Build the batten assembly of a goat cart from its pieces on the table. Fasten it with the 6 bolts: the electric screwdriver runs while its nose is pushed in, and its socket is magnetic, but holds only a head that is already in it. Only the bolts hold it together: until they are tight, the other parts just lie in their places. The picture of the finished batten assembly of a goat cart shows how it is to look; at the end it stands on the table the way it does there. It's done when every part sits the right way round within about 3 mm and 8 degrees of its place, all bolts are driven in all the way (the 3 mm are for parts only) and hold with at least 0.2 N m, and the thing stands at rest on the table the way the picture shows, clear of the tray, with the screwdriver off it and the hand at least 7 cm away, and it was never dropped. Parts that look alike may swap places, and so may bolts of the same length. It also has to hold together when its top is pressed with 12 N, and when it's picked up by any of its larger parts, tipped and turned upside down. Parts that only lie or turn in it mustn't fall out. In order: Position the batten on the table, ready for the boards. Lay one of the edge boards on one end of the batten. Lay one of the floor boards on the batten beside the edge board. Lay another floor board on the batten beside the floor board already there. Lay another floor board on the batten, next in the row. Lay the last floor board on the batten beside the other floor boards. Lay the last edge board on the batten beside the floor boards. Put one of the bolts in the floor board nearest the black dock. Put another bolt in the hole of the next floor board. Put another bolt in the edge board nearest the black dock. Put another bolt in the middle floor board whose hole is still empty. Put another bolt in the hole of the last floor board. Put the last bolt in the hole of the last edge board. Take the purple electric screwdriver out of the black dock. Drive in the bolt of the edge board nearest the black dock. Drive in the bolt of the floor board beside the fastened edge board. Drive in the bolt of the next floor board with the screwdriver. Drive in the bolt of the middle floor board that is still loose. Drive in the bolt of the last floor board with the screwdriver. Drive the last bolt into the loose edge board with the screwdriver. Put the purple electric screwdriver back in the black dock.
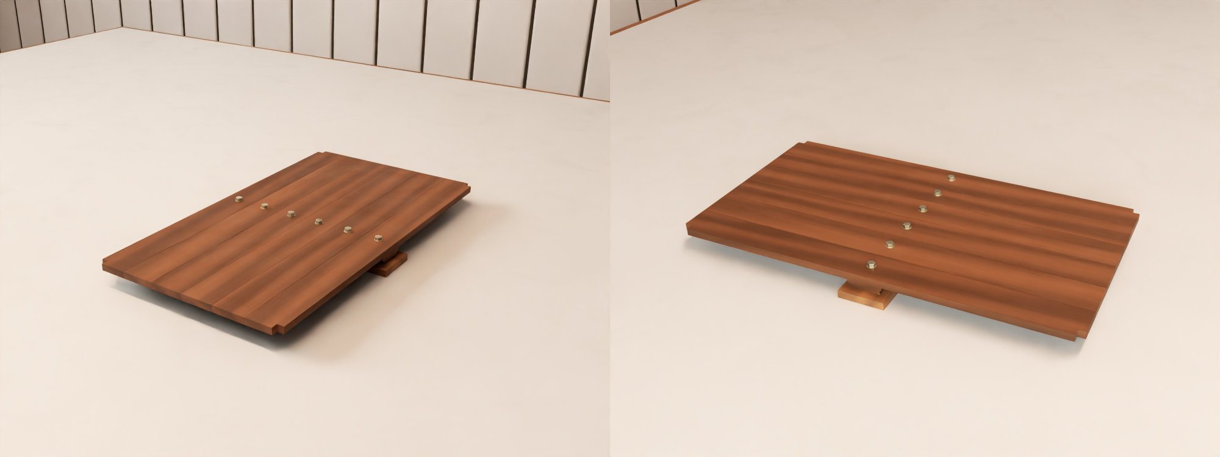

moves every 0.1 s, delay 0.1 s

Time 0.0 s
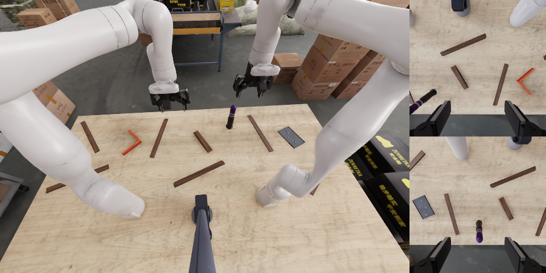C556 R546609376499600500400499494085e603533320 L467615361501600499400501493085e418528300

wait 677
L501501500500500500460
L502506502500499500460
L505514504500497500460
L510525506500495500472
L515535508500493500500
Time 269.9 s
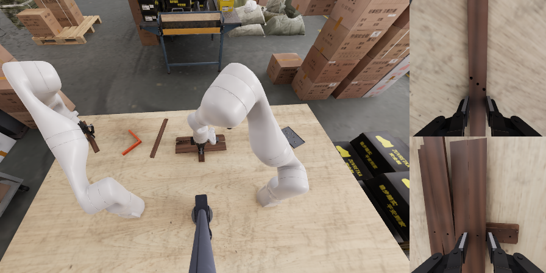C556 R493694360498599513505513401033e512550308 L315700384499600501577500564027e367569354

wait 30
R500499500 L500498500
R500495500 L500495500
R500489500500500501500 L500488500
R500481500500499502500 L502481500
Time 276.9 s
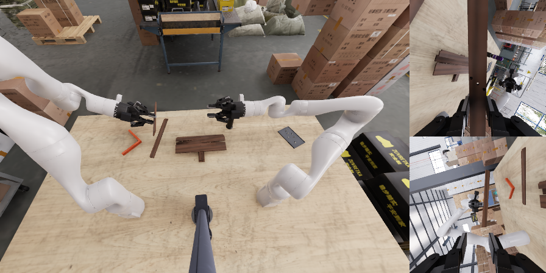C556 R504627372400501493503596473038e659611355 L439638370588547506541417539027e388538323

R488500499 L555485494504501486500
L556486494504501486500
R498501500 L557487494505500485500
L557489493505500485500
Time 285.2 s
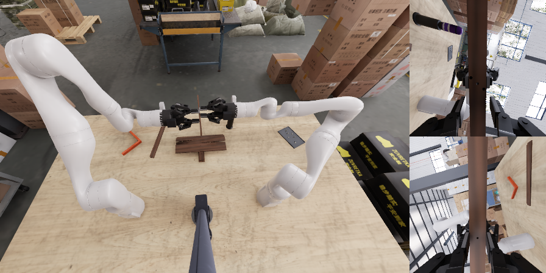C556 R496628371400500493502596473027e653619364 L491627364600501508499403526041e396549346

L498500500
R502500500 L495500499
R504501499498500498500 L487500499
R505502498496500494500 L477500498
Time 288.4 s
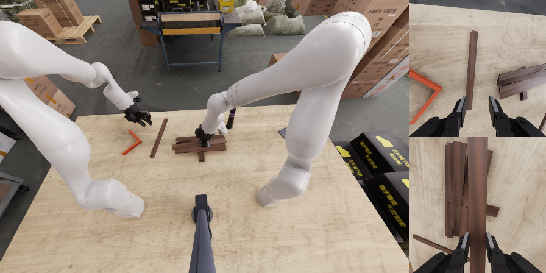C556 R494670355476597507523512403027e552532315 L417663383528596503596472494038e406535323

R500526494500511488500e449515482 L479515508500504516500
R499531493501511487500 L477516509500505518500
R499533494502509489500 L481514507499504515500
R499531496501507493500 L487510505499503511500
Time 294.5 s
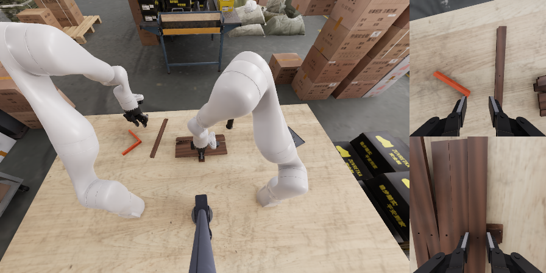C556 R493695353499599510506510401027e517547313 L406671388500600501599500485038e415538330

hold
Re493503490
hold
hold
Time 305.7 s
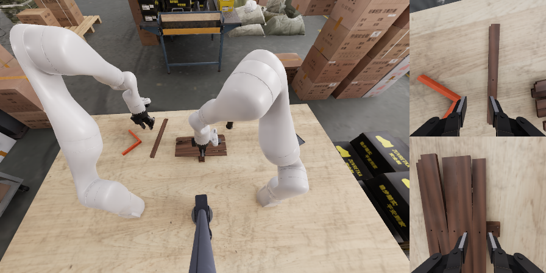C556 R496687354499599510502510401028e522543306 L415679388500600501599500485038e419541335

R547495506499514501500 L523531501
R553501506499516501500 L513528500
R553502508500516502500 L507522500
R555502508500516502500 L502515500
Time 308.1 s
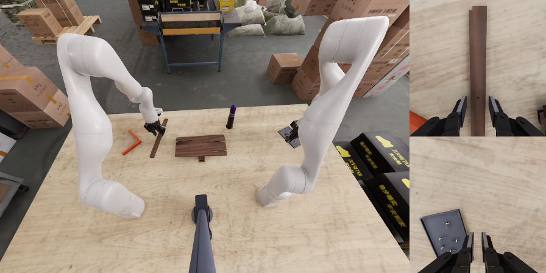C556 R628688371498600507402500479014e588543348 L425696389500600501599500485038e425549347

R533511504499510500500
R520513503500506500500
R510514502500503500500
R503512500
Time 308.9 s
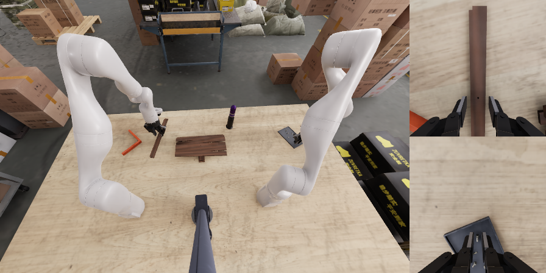C556 R643696373498600507400498495014e599552357 L425696389500600501599500485038e425549347

R500500501
hold
hold
hold
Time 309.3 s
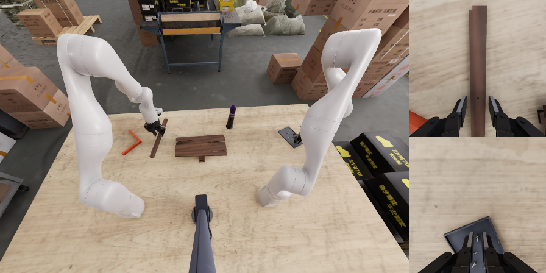C556 R643696373498600507400499495014e600552357 L425696389500600501599500485038e425549347

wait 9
L501501500
L501504500
L501507500
L500508500
L500506500
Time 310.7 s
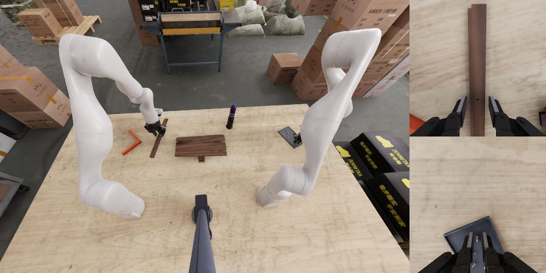C556 R643696373498600507400499495014e600552357 L425698389500600501599500485038e426550348

hold
L500501500500500500480
L500500500
hold
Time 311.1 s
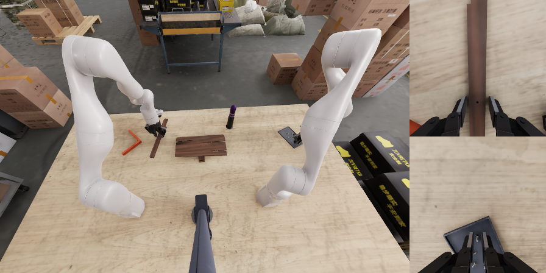C556 R643696373498600507400499495014e600552357 L425700389500600501599500485038e426551349

hold
hold
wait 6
Le496499500
hold
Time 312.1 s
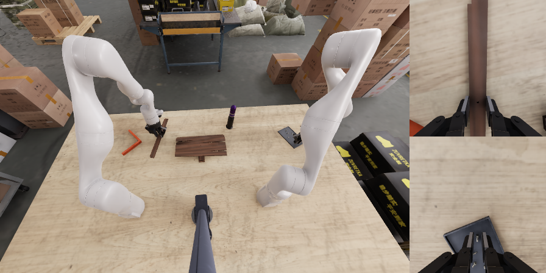C556 R643696373498600507400499495014e600552357 L425700389500600501599500485028e426551349

hold
hold
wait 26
L500499500
L500496500
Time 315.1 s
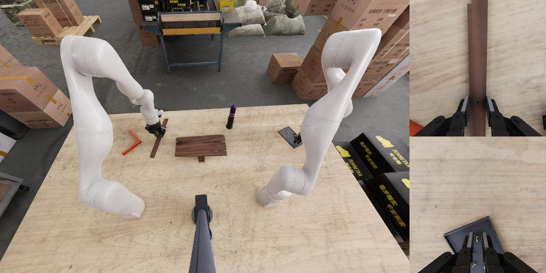C556 R643696373498600507400499495014e600552357 L425700389500600501599500485028e425551349

L500492500
L501485500
L504479498500498500500
L510476495501493500500
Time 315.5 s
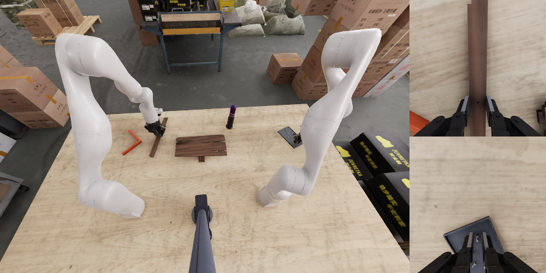C556 R643696373498600507400499495014e600552357 L425695388500600502599500485028e425549346

L517478490501487501500
L526484483501480501500e532488473
L534490478502475500500e545492470
L538494476502473500500e551496468
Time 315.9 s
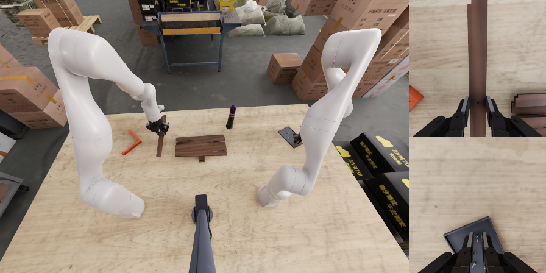C556 R643696373498600507400499495014e600552357 L434687383500600503600500508028e431544337

L539496477502472500500e551499467
L539498476502472500500e550502465
L538499475502472499500e549505463
L539498476502473499500e548508459
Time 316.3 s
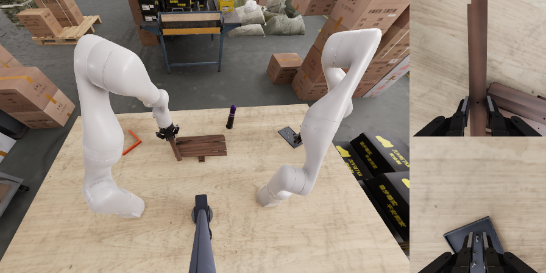C556 R643696373498600507400498495014e600552357 L450685373499600506588498547028e451543323

L539498477502473499500e548511456
L538498475502473499500e548515452
L537498476502473498500e545519450
L536498478502474498500e543523449
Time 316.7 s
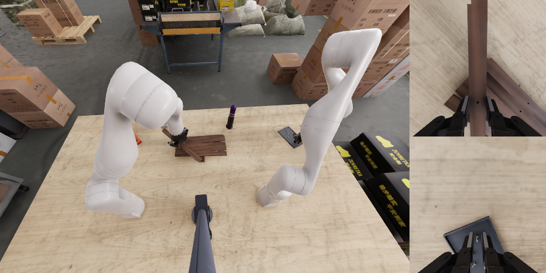C556 R643696373498600507400498495014e600552357 L465684362498600509562494578028e471547304

L534499479502475498500e540527450
L531499481502478498500e532526455
L528500483501481498500
L526500484501482498500
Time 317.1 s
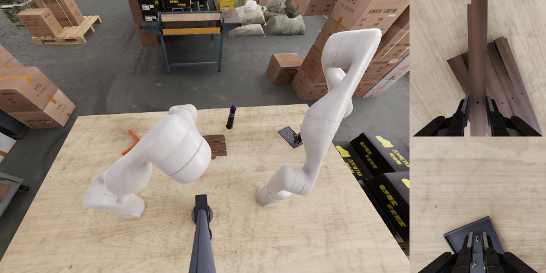C556 R643696373498600507400498495014e600552357 L479683354498599512531489594028e486557283

L525501484501482498500
L526503484502482498500
L524506486502483498500
L519512489501486498500e508512486
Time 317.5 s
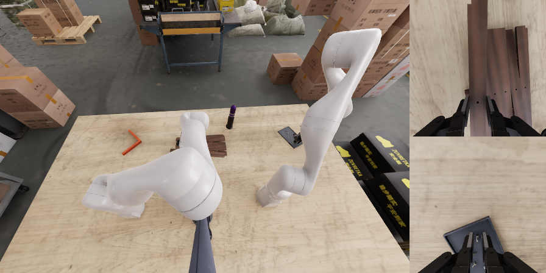C556 R643696373498600507400499495014e600552357 L491684346497599514502486599028e493565267

L512516493500491498500e505506499
L506517497500496499500
L502516500
L500512500
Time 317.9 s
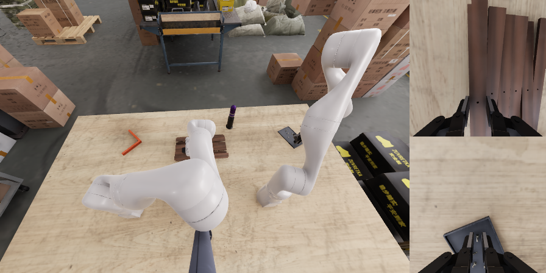C556 R643696373498600507400499495014e600552357 L495690344497599514494486599028e495568267

L499507500
L499503500
hold
hold
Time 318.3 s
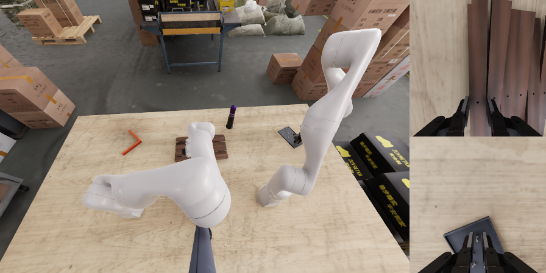C556 R643696373498600507400499495014e599552357 L494693344498599514494486599028e496569269

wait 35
L500501501
L500503502
L500505503
L500504502
L500502501
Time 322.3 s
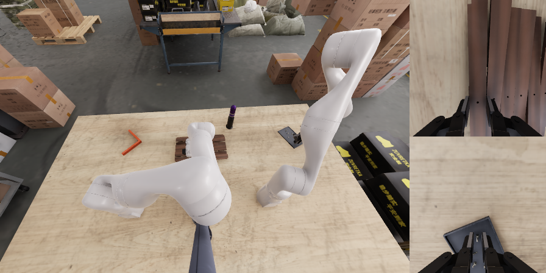C556 R643696373498600507400499495014e600552357 L494694345498599514494486599028e497570270

L500501501
L499502500
L500502500
L500502500
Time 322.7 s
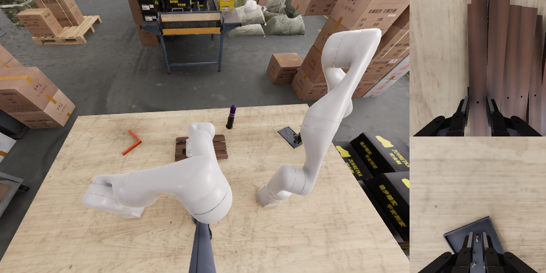C556 R643696373498600507400499495014e600552357 L494695346498599514494486599028e497571270

hold
hold
L500500500
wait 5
Le481473521
hold
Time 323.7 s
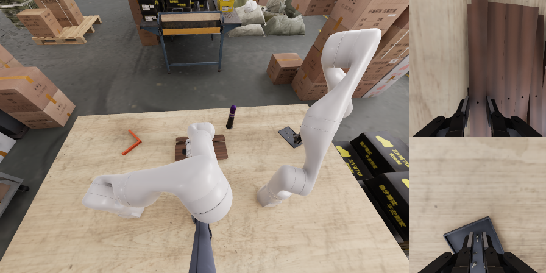C556 R643696373498600507400499495014e600552357 L494696346498599514494486599028e495567273

hold
hold
hold
hold
hold
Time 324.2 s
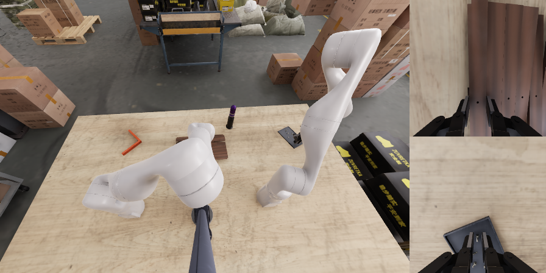C556 R643696373498600507400499495014e600552357 L494696346498599514494486599028e493564276

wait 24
L500500500500500500515
L500500500500500500505
hold
hold
hold
hold
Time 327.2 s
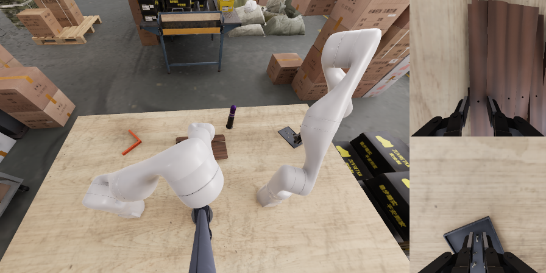C556 R643696373498600507400499495014e600552357 L494696346498599514494486599033e493564276

hold
L500498500
L500496500
hold
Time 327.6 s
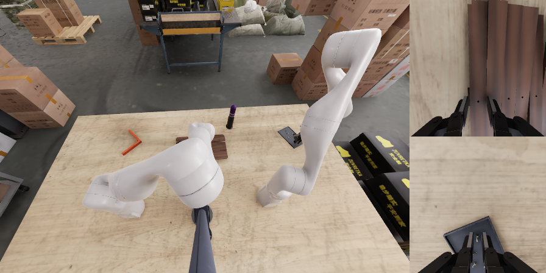C556 R643696373498600507400499495014e600552357 L494695346498599514494486599033e493564276

hold
hold
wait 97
R500503500
R500507500
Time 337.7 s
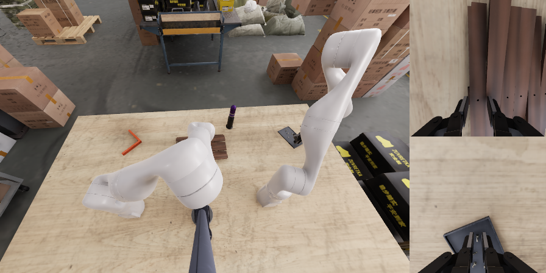C556 R643696373498600507400499495014e600552357 L494695346498599514494486599033e492563275

R500508499
R500506499501500499500
R500503500
R500501500500500500486
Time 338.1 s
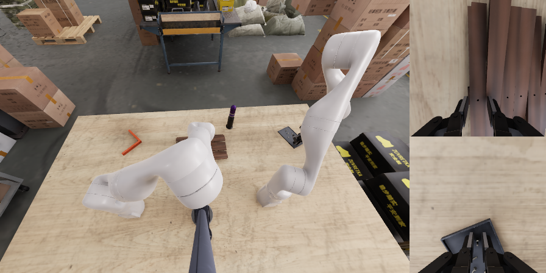C556 R643698373499600507400499495014e601553358 L494695346498599514494486599033e492563275

hold
hold
hold
hold
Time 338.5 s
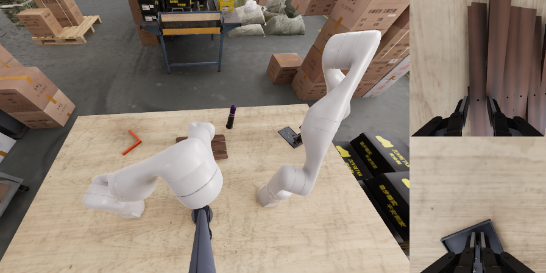C556 R643698373499600507400499495006e601553358 L494695346498599514494486599033e492563275

hold
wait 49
R499499500 L500498500
R499496500 L500494500
R499490501500499500500 L499488500500501500500
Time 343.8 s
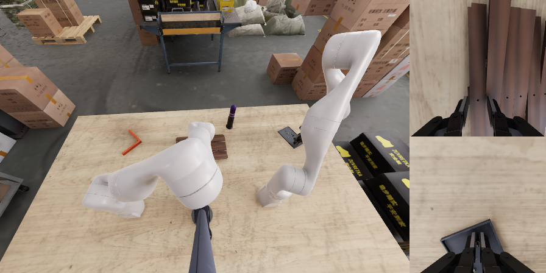C556 R643698372499600507400499495006e601553358 L494694346498599514494486599033e492563275

R498483501500498500500 L497481501500503500500
R492479500500493501500 L492478504499509501478
R485479500500486502500 L486477507499516503500
R475483501500478503500 L478481511499523504500e474475520
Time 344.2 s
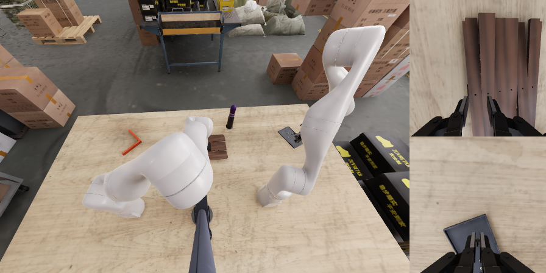C556 R641691373497600508401498488006e598549355 L492686347498599514503486599033e488558274

R467488501500471504500 L472487512498530504500e463467536
R462492500501466504500 L467492515498534504500e454466546
R461494499502464505500 L466493516498536504500e450469547
R461495500503465505500 L467493515498536504500e450475542
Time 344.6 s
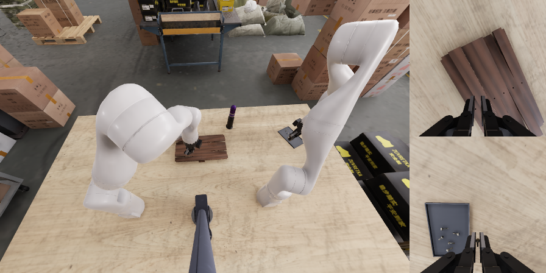C556 R624686373488599505419493442006e594543346 L478681353498599512552491585011e468543293

R462496501504465506500 L467493515498535504500e452480538
R461497501505466506500 L468493515498534503500e453485533
R462497501506467506500 L469493515499534503500e455488529
R463497501506468506500 L470494514499533503500e457491525
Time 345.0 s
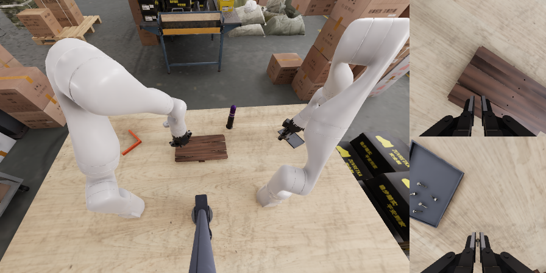C556 R608685373478598503458494410006e595540341 L465678360498599510587496549011e449536307

R465497500507469506500 L470494513498531502500e460493522
R465497500507470505500 L470495513498530502500e462496520
R466497500508472505500 L472494513498530502500e463497517
R466497501508472506500 L473495513498529502500e464498516
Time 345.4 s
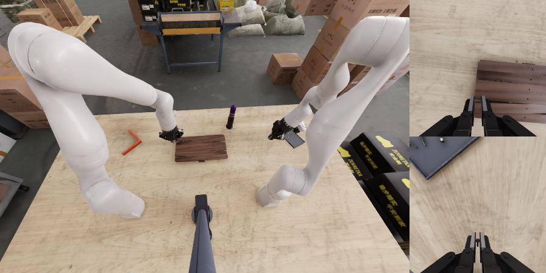C556 R595684373471596502496500400006e596539339 L454676365499600509599500511011e436534314

R467498500509473506500 L473494513499529501500e464499514
R468498500509473506500 L473495512499528501500e464500512
R469498500510474506500 L473495512499528501500e465502512
R470498501510474506500 L473496513498528501500e464503512
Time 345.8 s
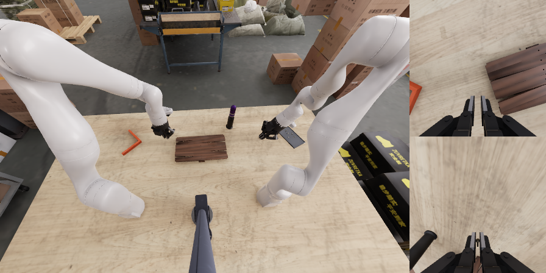C556 R582683373463593500535514407006e598539338 L443674370500600507595502469011e422534320

R469498500511474506500 L472496512498528501500e463505512
R468498501512474506500 L472496512498529501500e460506511
R467498501512474506500 L472495513498530501500e458508510
R466499500513473506500 L471496513498530501500e456510510
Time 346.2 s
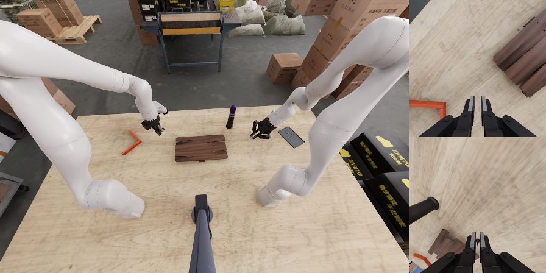C556 R569682373456590500565531430006e601540338 L432672376500600505574503433011e406535324

R466499500514473506500 L471496513498530501500e452513510
R466498500515473507500 L471496512498531500500e449517510
R465498501516473508500 L472496512498530500500e450519509
R464498501517473508500 L474497512499526500500e459518507
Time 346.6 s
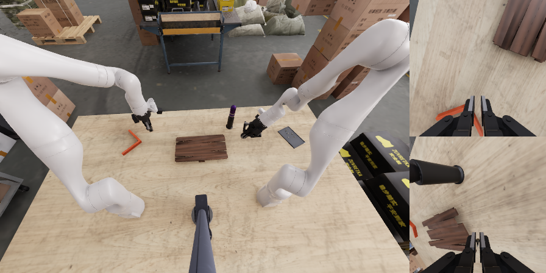C556 R555681373449586498582548469006e605542340 L421669381501600503537502407011e387540328

R463499501517473508500 L479498510499522500500
R463499501519473508500 L485499506499516500500
R462499501520473508500 L491500504499510500500
R460499500521472508500
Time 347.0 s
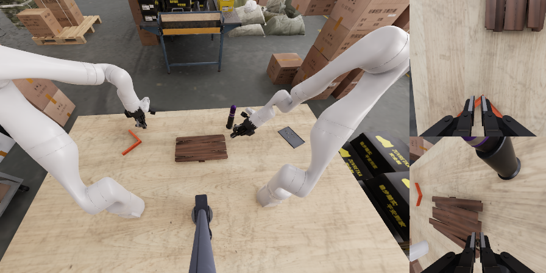C556 R540681374441581498579559516006e612548346 L413668385502600501509501400011e374546330

R459500500522472509500 L499500501
R459500500523473509500
R460501501524474509500
R460501501525474509500
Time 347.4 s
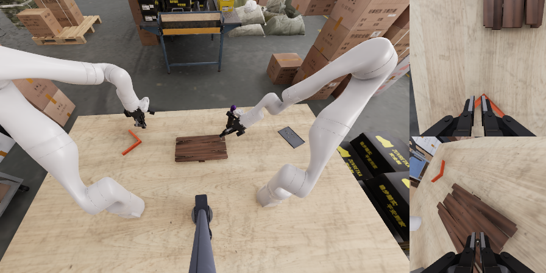C556 R521681374432573497553551568006e621562358 L412668385502600501507501400011e373546330

R460501501525474510500
R460501501525475510500
R461502502525477509500
R464504501524479508500
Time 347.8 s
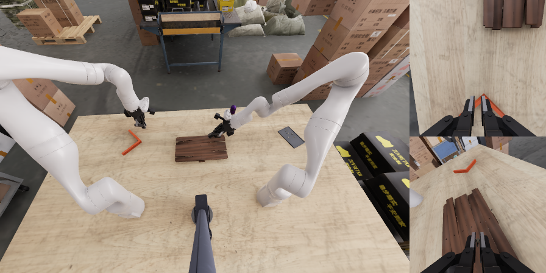C556 R504682375424565496517526595006e624579370 L412668385502600501507501400011e373546330

R469506500522482507500
R477510500516488506500
R484514500510492504500
R492516500505496502500
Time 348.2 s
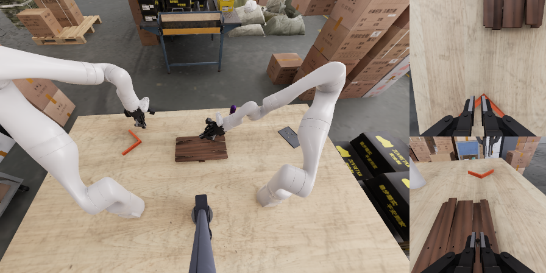C556 R495685376420560496497503600006e622589377 L412668385502600501507501400011e373546330

R498515500
R501511499
R500506500
R500502500
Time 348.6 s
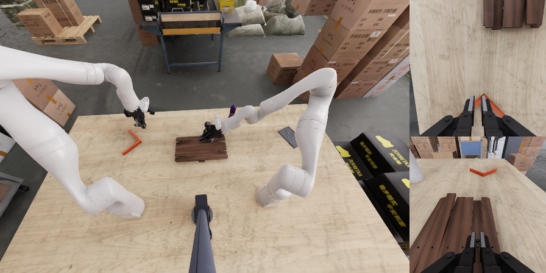C556 R493690376420559496495500600006e622597381 L412668385502600501507501400011e373546330

hold
hold
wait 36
R500501500
R500503500
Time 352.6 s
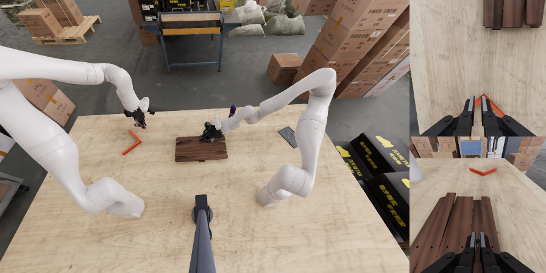C556 R493691376420559496495500600006e622597381 L412668385502600501507501400011e373546330

R501505500
R500505500
R500504500
R500502500500500503500
